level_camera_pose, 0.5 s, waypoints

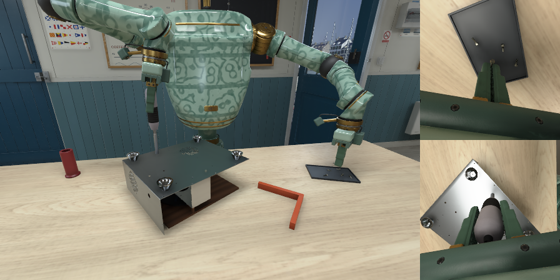R -175 109 573, -19 98 -3, -16 0 99, 31. L 435 310 599, 0 100 0, 70 0 72, 2. Base. Camera 364, 0 35 94, 100 1 0
R456527393481598497484500599031 L609578400500600500570500572002 B500500500

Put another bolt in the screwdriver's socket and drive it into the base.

R456527393482598497484500599021 L609578400500600500570500572000
